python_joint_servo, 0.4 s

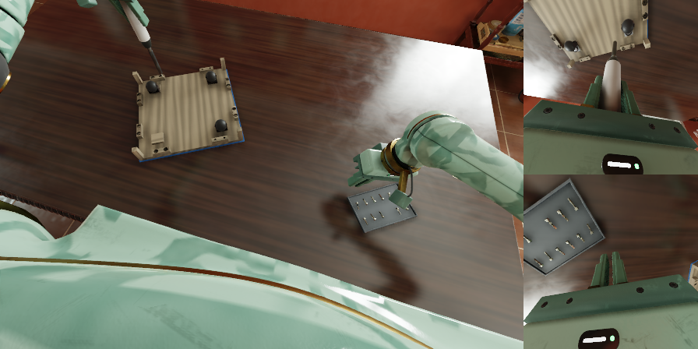R joints 57 43 -71 111 94 -93 71, 420 -136 817, 0 26 -97, -31 92 24, 8. L joints 74 52 -45 64 98 -106 36, 617 490 985, 30 0 -95, 0 100 0, 30. Torso joints 308. Base. Camera 138 18 1322, 42 13 -90, 29 -96 0
right.servo_j([0.998, 0.747, -1.234, 1.929, 1.641, -1.618, 1.244])
right.gripper.move(0.008)
left.servo_j([1.297, 0.910, -0.791, 1.111, 1.705, -1.846, 0.626])
left.gripper.move(0.030)
torso.move(0.308)
base.move(0.000, 0.000, 0.000)

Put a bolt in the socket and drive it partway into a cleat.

right.servo_j([1.067, 0.746, -1.351, 1.970, 1.645, -1.835, 1.120])
right.gripper.move(0.009)
left.servo_j([1.400, 0.818, -0.764, 0.748, 1.604, -1.771, 0.336])
left.gripper.move(0.000)
